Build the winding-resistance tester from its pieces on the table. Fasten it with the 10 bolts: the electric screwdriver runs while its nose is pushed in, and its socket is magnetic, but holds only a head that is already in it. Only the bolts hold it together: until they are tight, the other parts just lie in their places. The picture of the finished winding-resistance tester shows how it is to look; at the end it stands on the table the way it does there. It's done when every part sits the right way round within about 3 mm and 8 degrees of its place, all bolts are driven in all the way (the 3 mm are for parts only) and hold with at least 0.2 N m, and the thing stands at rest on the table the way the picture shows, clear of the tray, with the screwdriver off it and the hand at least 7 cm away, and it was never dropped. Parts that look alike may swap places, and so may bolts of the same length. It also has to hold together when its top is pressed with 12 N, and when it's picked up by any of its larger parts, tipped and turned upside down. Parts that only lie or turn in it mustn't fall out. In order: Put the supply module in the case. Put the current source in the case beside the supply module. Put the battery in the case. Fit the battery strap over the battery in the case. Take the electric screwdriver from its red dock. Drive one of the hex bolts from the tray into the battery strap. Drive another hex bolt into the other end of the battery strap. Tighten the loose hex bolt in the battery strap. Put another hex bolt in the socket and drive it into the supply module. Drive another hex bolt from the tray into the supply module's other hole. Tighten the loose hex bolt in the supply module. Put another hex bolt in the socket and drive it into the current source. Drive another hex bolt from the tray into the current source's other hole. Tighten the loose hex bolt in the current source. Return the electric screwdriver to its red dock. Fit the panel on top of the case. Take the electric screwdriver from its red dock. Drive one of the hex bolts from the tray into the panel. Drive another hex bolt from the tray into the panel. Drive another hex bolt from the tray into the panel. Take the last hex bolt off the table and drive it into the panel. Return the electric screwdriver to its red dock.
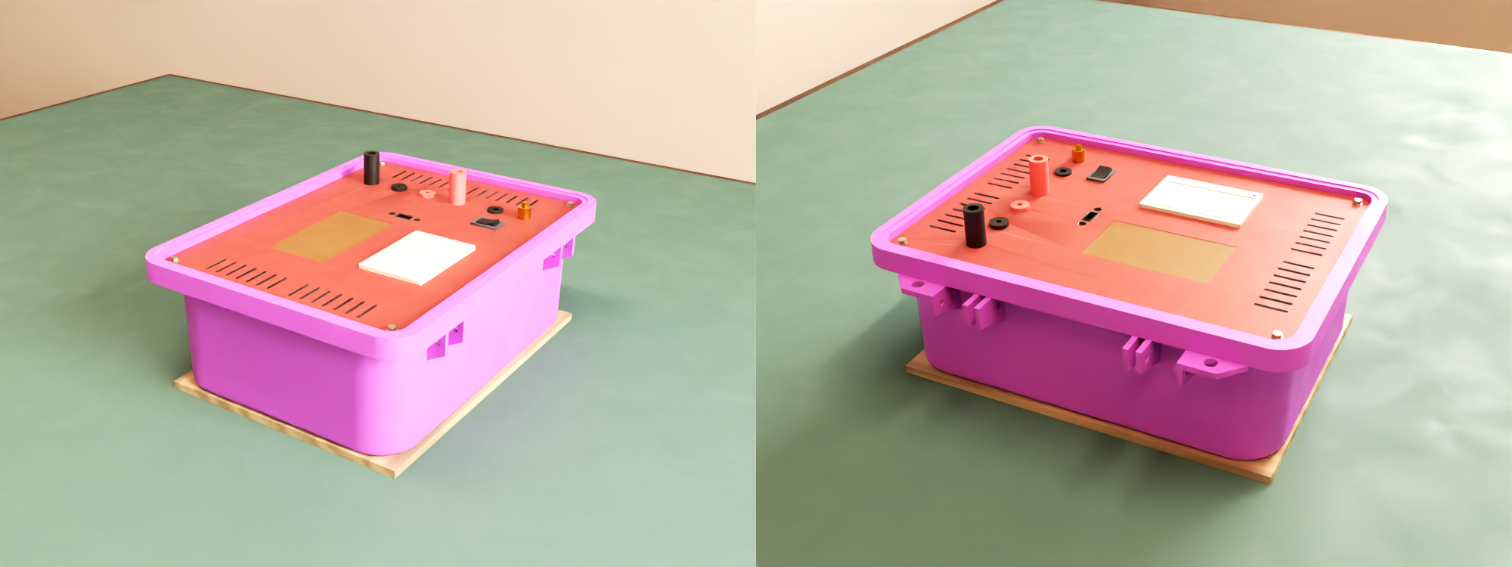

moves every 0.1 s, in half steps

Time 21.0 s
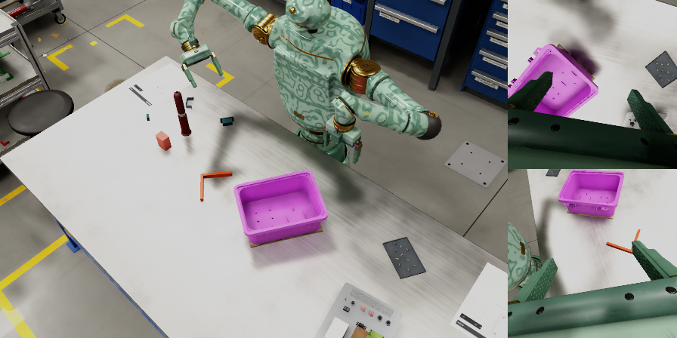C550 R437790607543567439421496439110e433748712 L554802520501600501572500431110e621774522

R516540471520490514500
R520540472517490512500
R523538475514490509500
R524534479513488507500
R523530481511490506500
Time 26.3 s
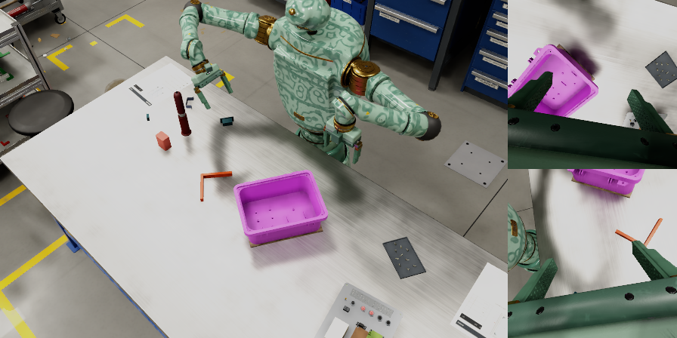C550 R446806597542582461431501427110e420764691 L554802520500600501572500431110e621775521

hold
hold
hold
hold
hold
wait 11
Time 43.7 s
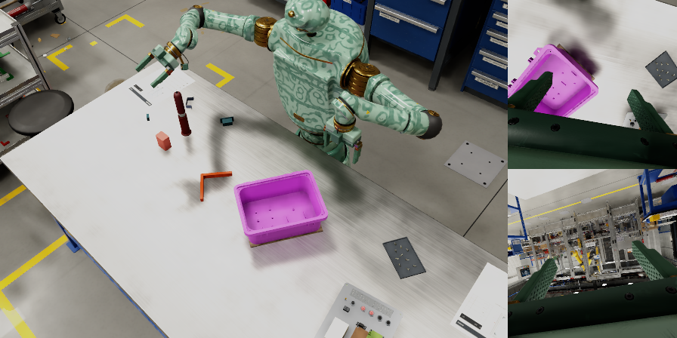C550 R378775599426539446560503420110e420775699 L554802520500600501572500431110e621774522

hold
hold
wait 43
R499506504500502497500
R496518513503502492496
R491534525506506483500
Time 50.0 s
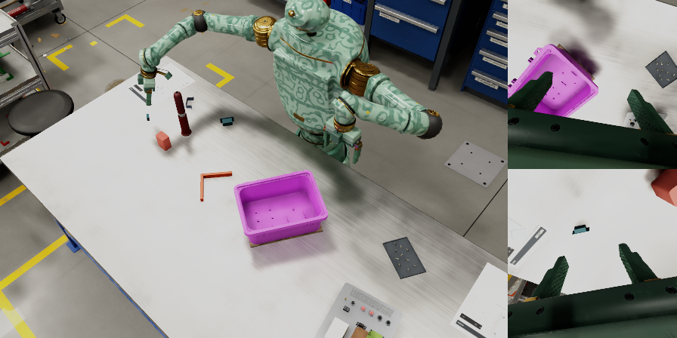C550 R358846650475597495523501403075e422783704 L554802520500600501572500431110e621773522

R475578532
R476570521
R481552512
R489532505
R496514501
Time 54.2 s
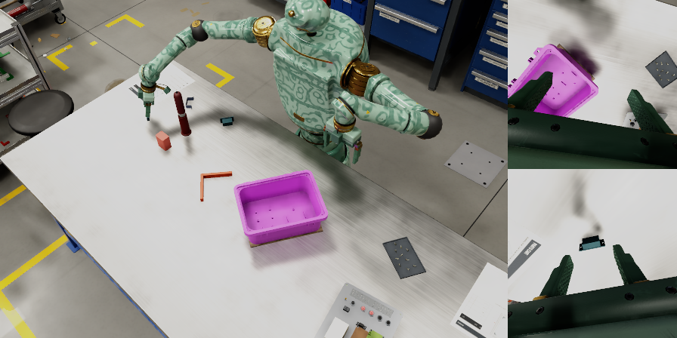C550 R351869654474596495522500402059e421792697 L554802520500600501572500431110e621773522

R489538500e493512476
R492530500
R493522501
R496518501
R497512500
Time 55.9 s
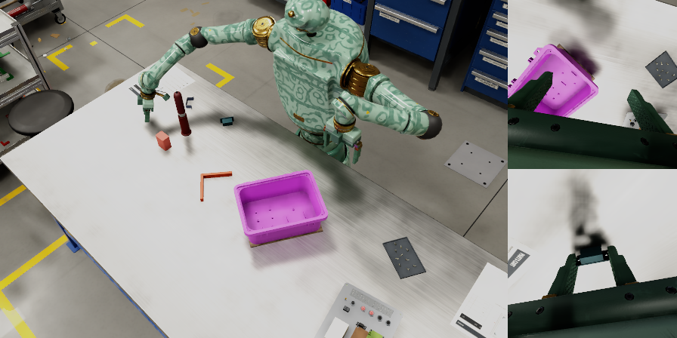C550 R348877654474596495522500402044e420796692 L554802520500600501572500431110e621774522

R501470499
R500460500
R500456500
R500458500
R500466500
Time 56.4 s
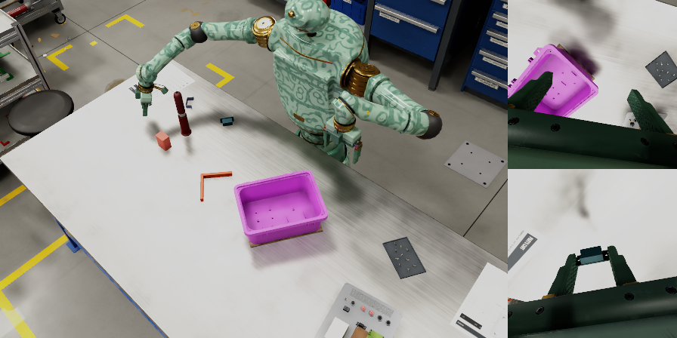C550 R348866654474596494522500402044e420792695 L554802520500600501572500431110e621774522

R501478501
R501488501
hold
hold
hold
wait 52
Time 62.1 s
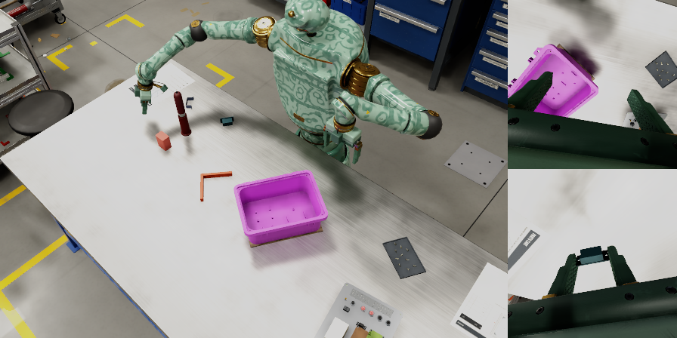C550 R348865654474596495522500402044e420791696 L554802520500600501572500431110e621774522

R503492497500494500500 L493500504
R507484493503486500500 L480500508500500500494
R513470487506470500500 L462500512
R520456481507456499500 L442498515500500500491
R529444475510442499500 L422498520
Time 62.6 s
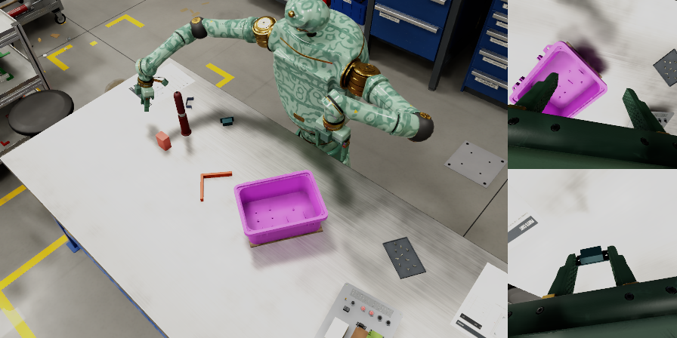C550 R352857650476597492547505412044e421789699 L544802522501600501572500431095e613772518

R536434474511430497500 L409498524500500500490
R540428470511424497500 L403494527
R542428465510424499500 L402492525500500503489
R543428464508424500500 L401492527504502504500
R546428464507422502500e500478503 L402494528510504507490
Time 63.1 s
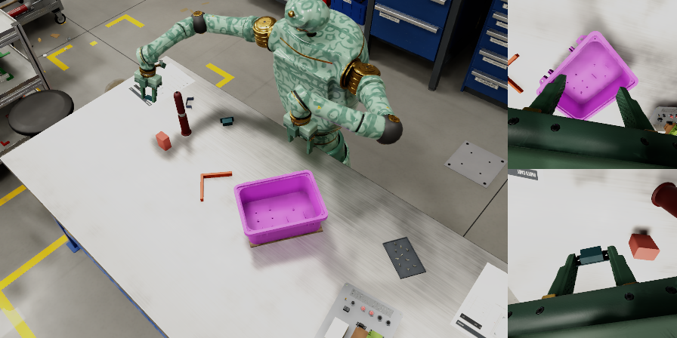C550 R363838642483598487593511464044e421784702 L517800529500600503572502430064e587767512

R547430463507422502500 L401494529517506512500
R544432463506422503500 L400492532524508516489
R546434461504422504500 L400490535531512520500e426536504
R547436460503424506500 L400488535535512522491
R549436458501424504500 L400490535536512523500
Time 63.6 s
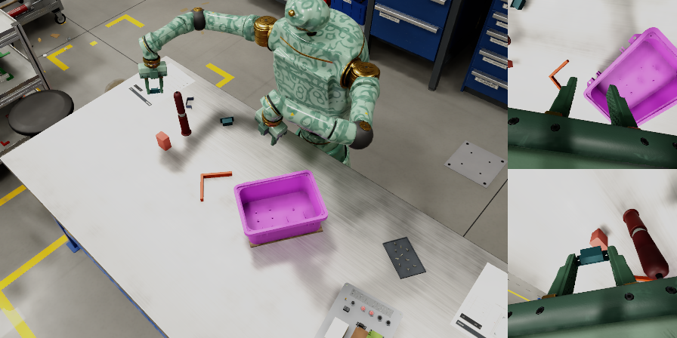C550 R375820632490598481592516535044e421779701 L490798538488595530563531428044e565773513

R549438456500422506500 L398490535536512526496
R550440454498422507500 L395492535536512526500e425552523
R553442454498424507500 L397494541536510526500
R555444453497424508500 L403500546535510527500
R557446450494424508500 L411506549532508527500
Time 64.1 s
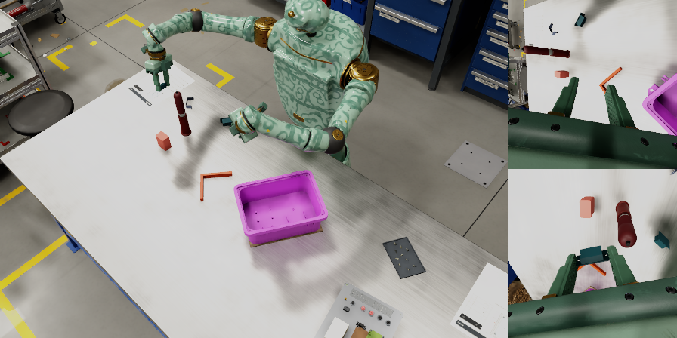C550 R387806620498597476551522583044e419776694 L466797548475577558547562437040e545785520

R560452447493424510500 L427514548528506523500
R560460447491424511500 L444518543521504519500
R565468446491426511500e495490466 L464516535514502514500
R566472445490426513500 L481514524508500509500e488530514
R569478445488426514500 L493508513
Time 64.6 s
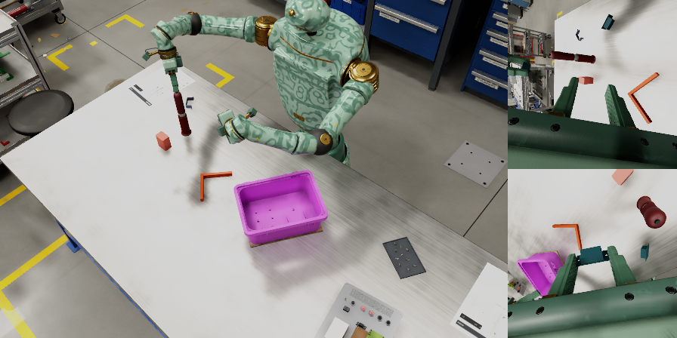C550 R404795606507595470481530593044e417774684 L452801558467562571534578448040e536795527

R567488443487426515500
R566494442486426514500 L500496500
R569502442484426515500e497516453
R567512443483428517500
R565520443483428517500
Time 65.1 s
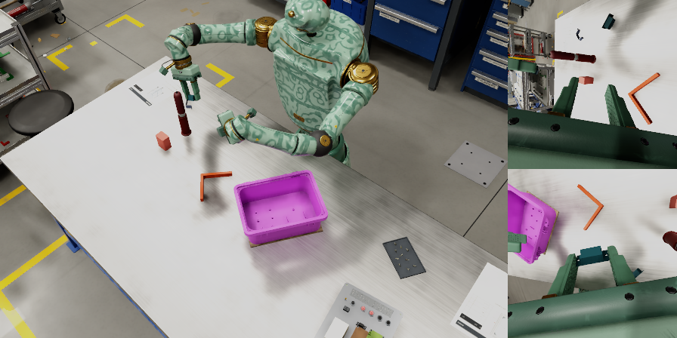C550 R424796588516592465418532547044e416778672 L452802559467562572534578448040e536796527

R565530443480428517500
R566536445478428518500
R562538449478430518500
R557540450477430519500
R550540457478436518500
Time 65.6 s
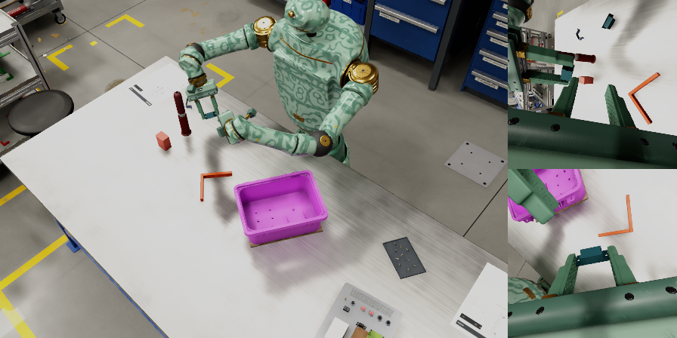C550 R440806573525589462404518480044e418793657 L452802558467562571534578448040e536796527

R544538463480444517500
R534530472484458512500
R522520482489474508500
R511510492494486506500
hold
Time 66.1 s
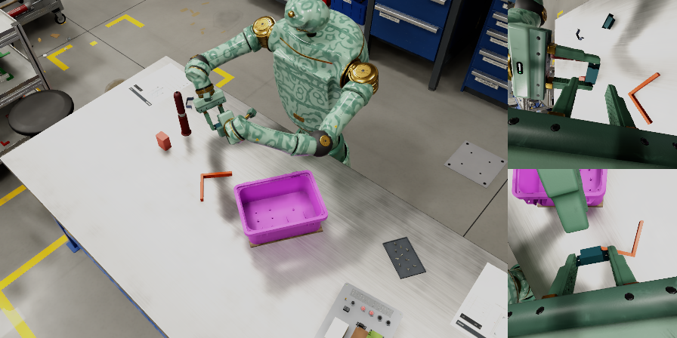C550 R447812568529587460413507452044e422803650 L452802558467562571534578448040e536796527

hold
R500500500
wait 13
R501498501
hold
hold
hold
hold
L500500503500500500503
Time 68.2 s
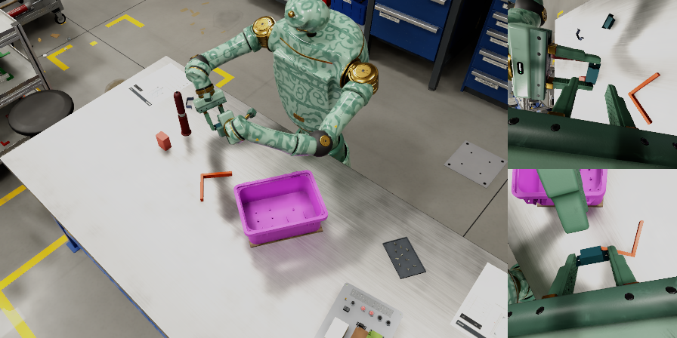C550 R447812567529587460413507452044e422803650 L452802558467562572534579448040e536796527

L497504506
L496508510497500500492
L493514515494500497500
L490518521
L487518527497500497500
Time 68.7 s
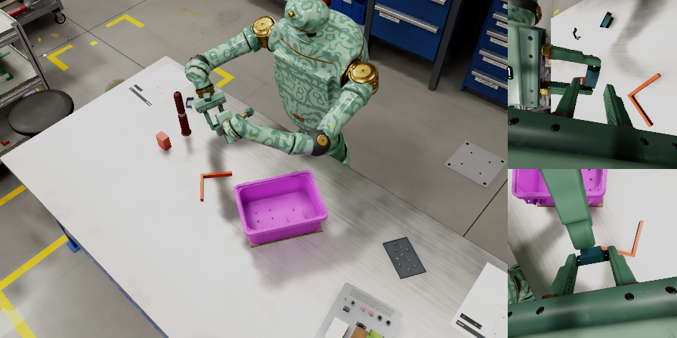C550 R447812567528587460413507452044e422802650 L449806562468564570535577446035e535797528

L487520527496500499500
L490518521
L493516515500500500503
L496512513
L496508510500500500495
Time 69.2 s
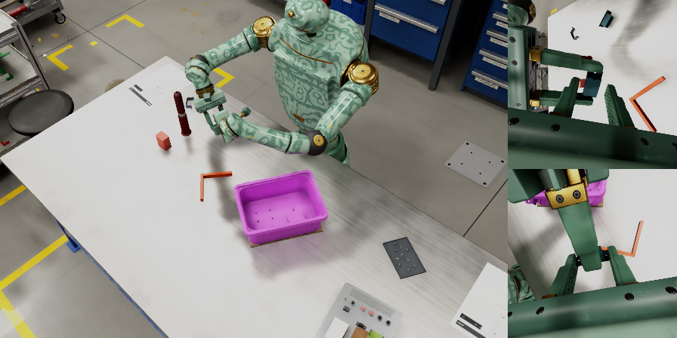C550 R447812567529587460413507452044e422803650 L447810567469565569536576445038e532799531

L498504507
hold
L501500501
L500500500500500500476
hold
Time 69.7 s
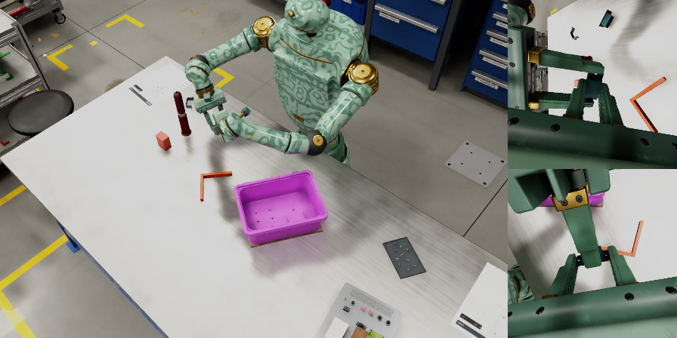C550 R447812567529587460413507452044e422803650 L447811568469565569536576445018e532800531

hold
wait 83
R501498501500500500514
R501498501500500500508
L501498501
hold
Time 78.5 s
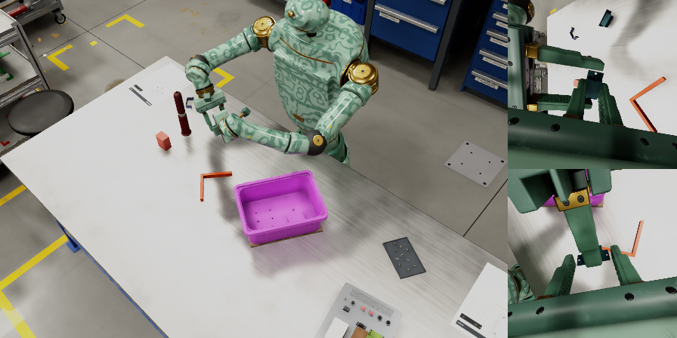C550 R447812567529587460413507452052e422803650 L447811567469565569536576445018e532800531

R500496503
R496488507 L501496499
R491476511 L504492490
R488464520 L512486478
R485460528504502501500 L523484461
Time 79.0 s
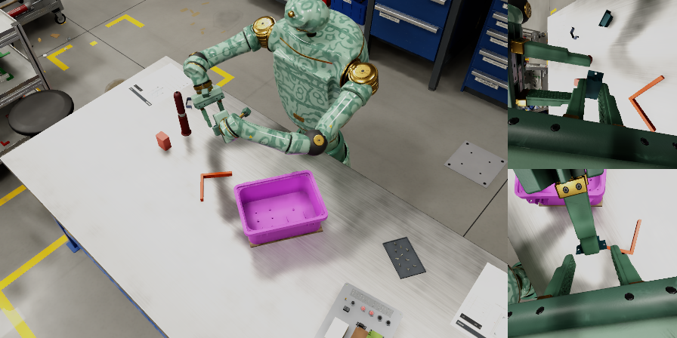C550 R445807570529587460413507452052e421799652 L448809565469565569536576445018e533799530

R485464542510504504500 L535488441
R488478554517506509500 L542496426
R493504562525508512500 L548508420
R499528568531512515500 L551520417497500500500
R503548572535514519500 L552530416493502498500
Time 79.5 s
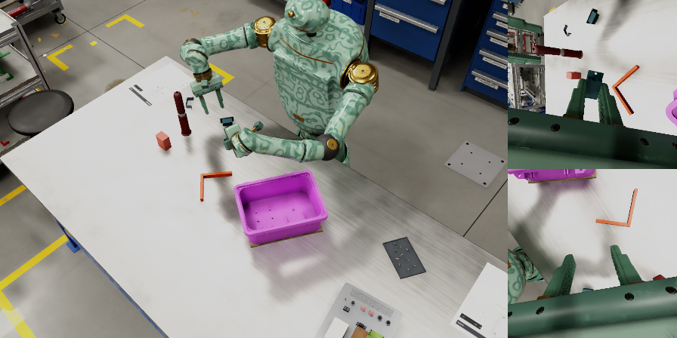C550 R442804582520594472409507458052e417788660 L458809548468565569536576445018e543798523

R504556571534514520500 L552536416485504496500
R505552562531514517500 L554542415475506494500
R503542550525512515500 L555548413466510491500
R504528535518508510500 L554552412458514488500
R501516521511504506500 L551554415452514488500
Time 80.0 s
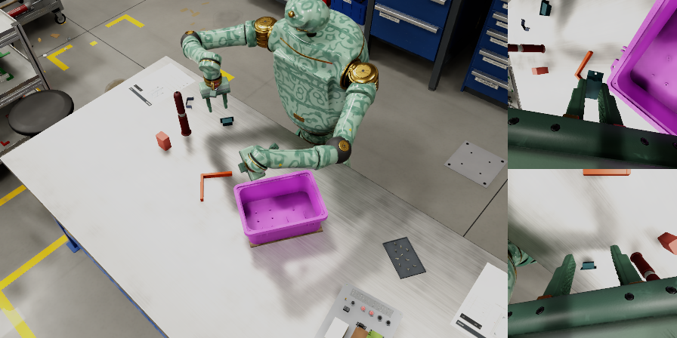C550 R443818599502600497404501471052e416783665 L473822522477582552535557425018e551796518

R501506510 L551556415451516486500e516504496
L549562416451518484500
L548566417451516484500
L544568430455516485500
L533562448463514485500
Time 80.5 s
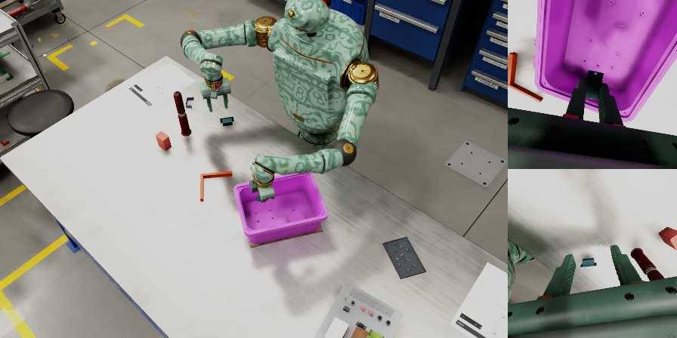C550 R443819600501600499404501472052e416783665 L487839500495599515526516405018e556799517

L519550465473510490500
L509536480483506494500
L503522492492502497500
L500508497496502499500
hold
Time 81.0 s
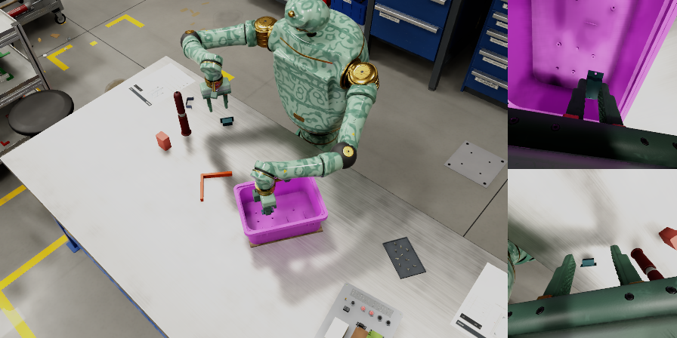C550 R443819600501600499404501472052e416783665 L489848494501600501521501402018e556803519

hold
hold
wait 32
L501500501
L500506503
L500516503499498499500
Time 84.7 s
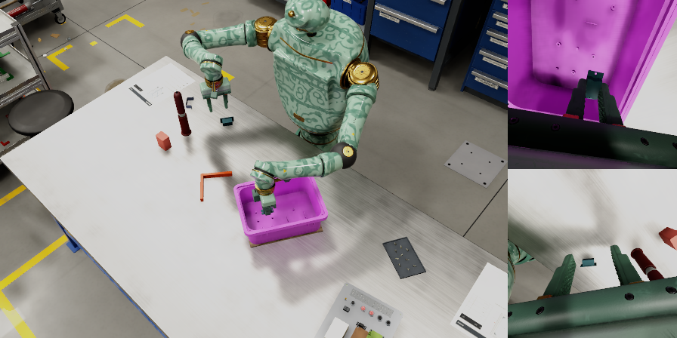C550 R443819600501600499404501472052e416783665 L489848494501600501521500402018e556804519

L500530503500498497500
L500542503501500496500
L500552503
L500558503500500497500
L500556503
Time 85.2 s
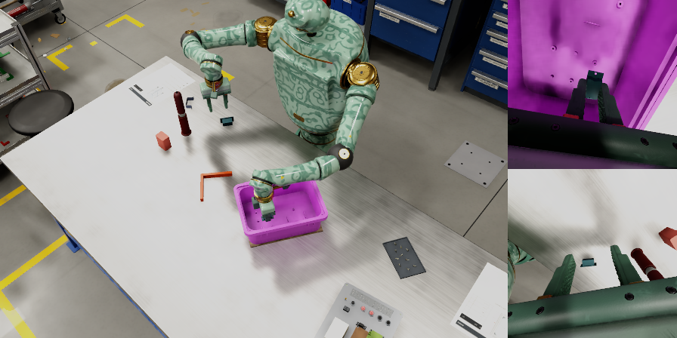C550 R443819600501600499404501472052e416783665 L489861495505600502522501402018e554809522

L501550501
L503542500
L500532500
L500520500
L501510501
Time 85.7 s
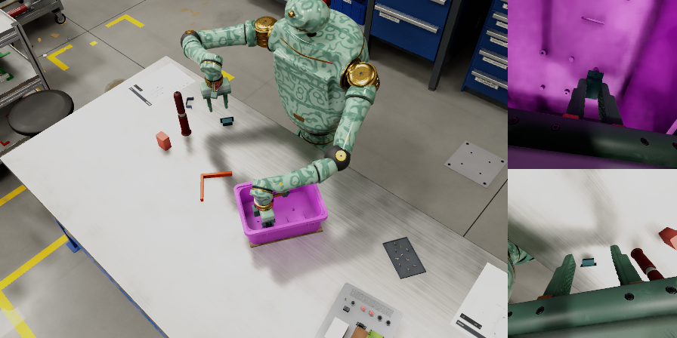C550 R443819600501600499404501472052e416783665 L489871495505600502522501402018e553813524

L501504501
hold
hold
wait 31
L500500500499500501500
hold
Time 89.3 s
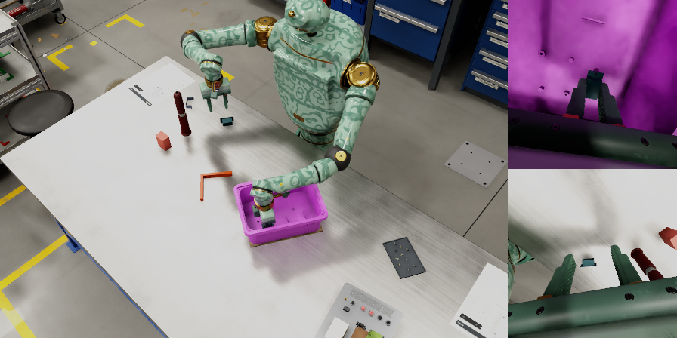C550 R443819600501600499404501472052e416783665 L489872495504600501522500402018e553813524

L503504500497500503500
L503506500499500504500
L501506501499500504500
L500504500
L500502500
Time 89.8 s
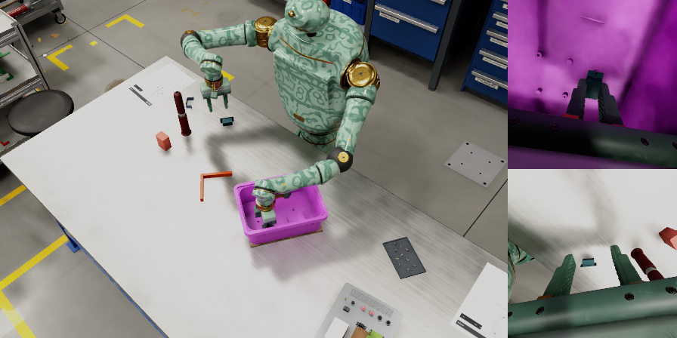C550 R443819600501600499404501472052e416783665 L489873495502600500522499402018e555815524

L499502501
hold
hold
hold
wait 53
R500500503500500500505 L501498501500500500515
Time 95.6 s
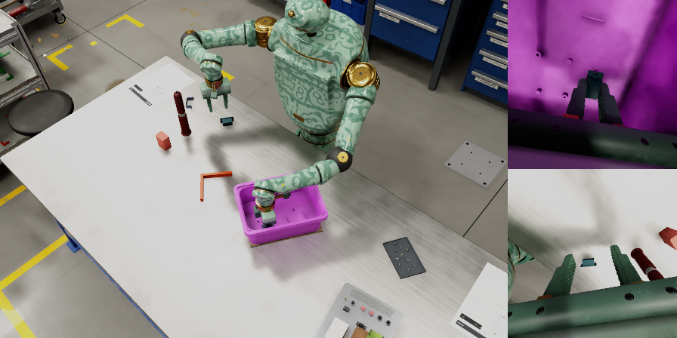C550 R443819600501600499404501472052e416783665 L489874495502600500522499402018e555815524

R500508508 L501498501500500500511
R503518517500500500506
R502532531 L500490500
R502546545501500501512 L500478500
R505558559504502501500 L501460501
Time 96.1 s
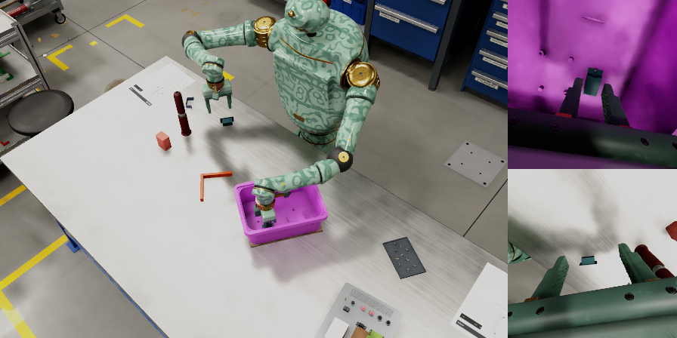C550 R443827608500600500404500472074e416787671 L489871495502600500522499402029e555814524

R505566568510504502512 L501444501
R504570574518504502500 L501430499
R503572575524506505506 L504422499500502500500
R503572575528508506500 L516424499500508500500
R503570569530508508500 L531430498500512500500
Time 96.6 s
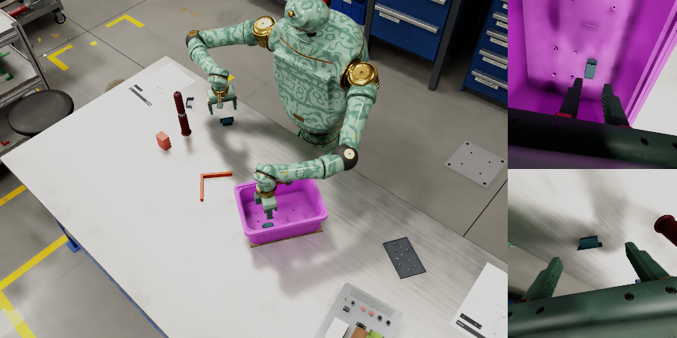C550 R444847628497598520402502478092e418795683 L491852495501600499518499402029e558807519

R503564558524506507500 L552442499501518499500
R504554544520506506500 L569456500503526500500
R502538528513504504500 L585470499503530500500
R501524513 L598480497501532499500
R503512506 L600486500501532499500
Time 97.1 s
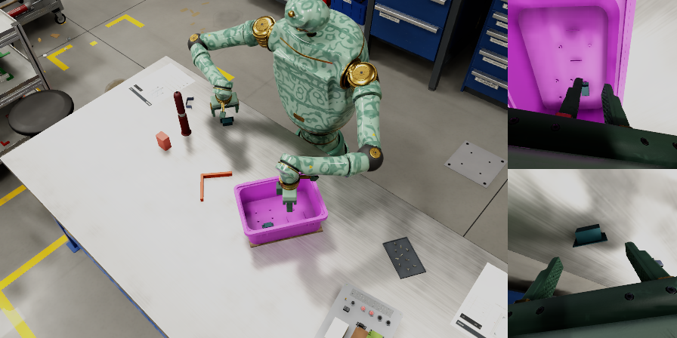C550 R444859636494595532402500482092e419800685 L512842494500600499493499400029e578803514

R501502501500500500500 L602490502503530500500e595500503
L603492497503524500500
L603494492501518499500
L605494493501510499500
L605494496501504499500
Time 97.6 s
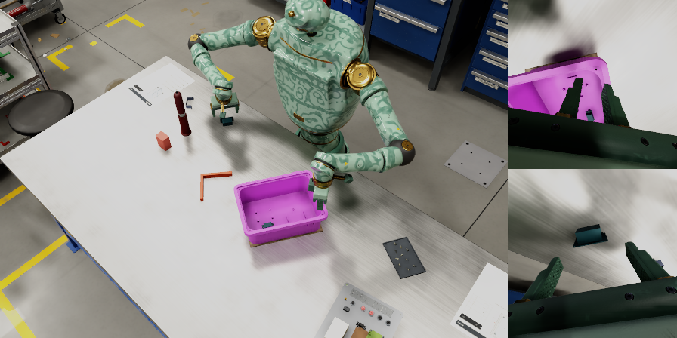C550 R444859636494595532402500482092e419800685 L539840493500600499476499403029e604800517

L593492499
L578492500
L554494501
L534496501
L517498500
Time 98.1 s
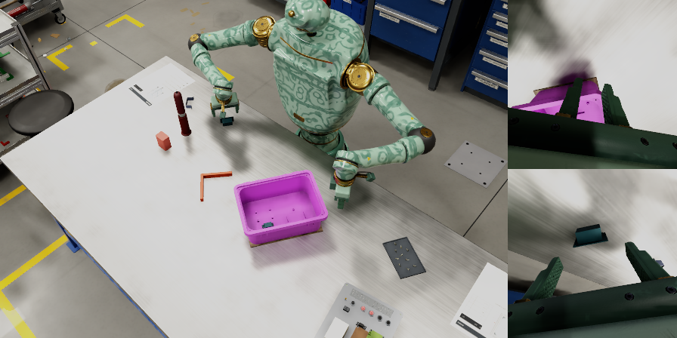C550 R444859636494595532402500482092e419800685 L555839493500600500476500403029e621793522

hold
hold
hold
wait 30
R501502501500500500497
R500508503500502500507
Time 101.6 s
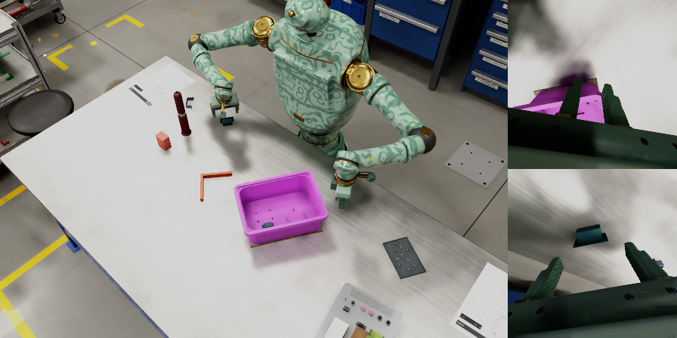C550 R444859636494595532402500482089e419800685 L555839493501600500476500403029e621792523

R500516506500502500490e504516507
R501524510500502500493
R503532511500502500496
R501540513500502500500
R501544513500502500500
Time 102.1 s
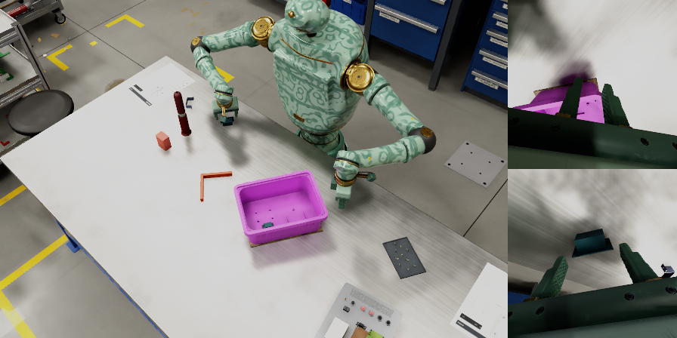C550 R445867639495594533401501484076e421805687 L555838493500600500476500403029e621793522

R498538513
R498530510
R498522507
R500516506
R500510506
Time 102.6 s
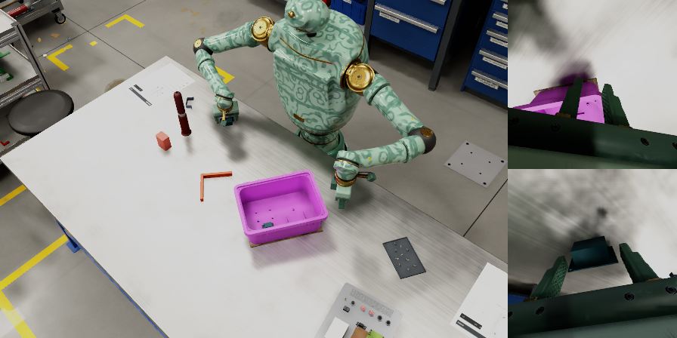C550 R444875641495594533401501484076e423809690 L555839493501600500476500403029e621793522

R500504503
hold
R500500500500500500475
hold
hold
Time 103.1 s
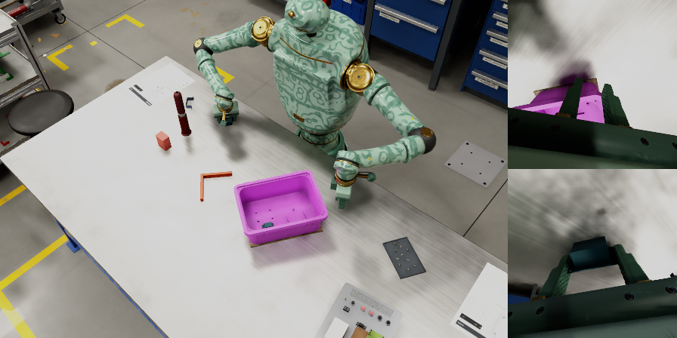C550 R444875641495594533401501484062e423809690 L555839493501600500476500403029e621793522

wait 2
R500498500
R500496500
R501490501
R501482501
R501472501
R501462501
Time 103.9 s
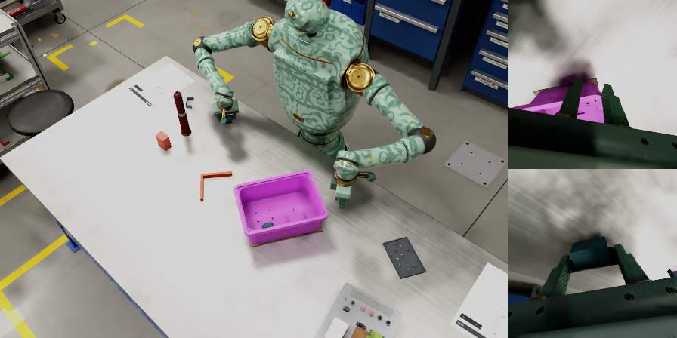C550 R444872641495594532401501484062e422807690 L555839493501600500476500403029e621793522

R499456501
R499456501
R500466500
R501478501
R501490501
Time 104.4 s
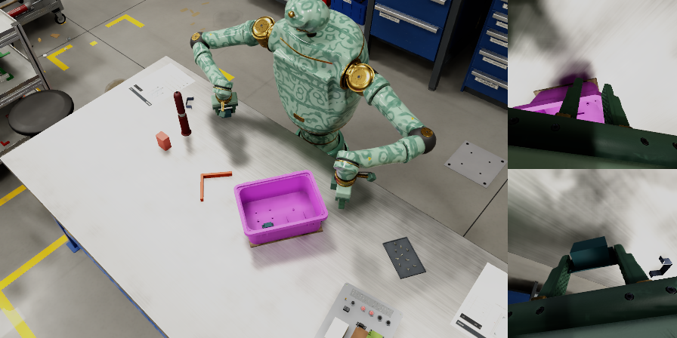C550 R444862642495594533401501484062e421802690 L555839493501600500476500403029e621793522

hold
hold
hold
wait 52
R503496494 L497498506501498501500
R509490486 L488494514506494503500
